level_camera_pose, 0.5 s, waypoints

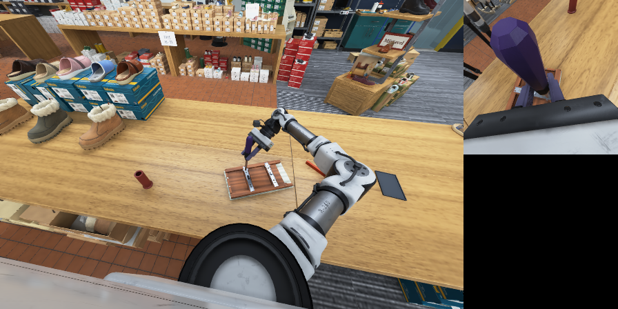R 67 545 454, -65 62 -44, -56 0 83, 27. Base. Head 9 50. Camera 696, 0 77 64, 100 0 0
R517636364435562456444500583027 B500500500 E500500

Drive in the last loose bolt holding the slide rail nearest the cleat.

R517637364435562456444500583000
